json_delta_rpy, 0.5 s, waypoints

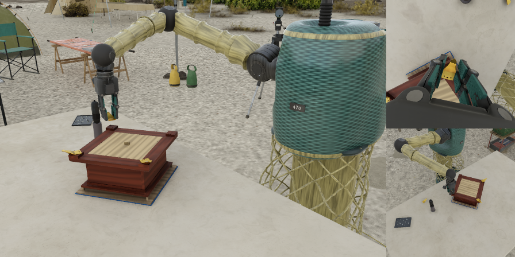R 606 -591 195, 0 1 -100, -95 31 0, 28. Base. Camera 1361 551 661, -68 -63 -37, -67 74 -1

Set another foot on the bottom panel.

{"arm": {"position": {"x": 0.2, "y": -4.5, "z": -8.3}, "rotation": {"roll": -0.5, "pitch": 0.1, "yaw": -0.1}, "grip": 0.16}}
